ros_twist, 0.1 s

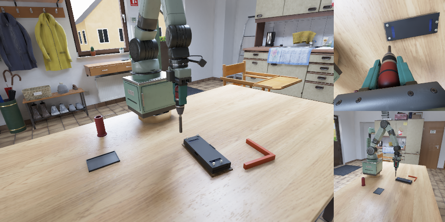R 355 -82 969, 0 0 -100, 98 -20 0, 35. Camera 888 -490 1195, -78 50 -37, 56 82 -6

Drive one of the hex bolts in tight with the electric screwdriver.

twist: {linear: {x: 0.021, y: 0.045, z: -0.033}, angular: {x: -0.02, y: 0.02, z: -0.03}}
gripper: {position: 0.000}
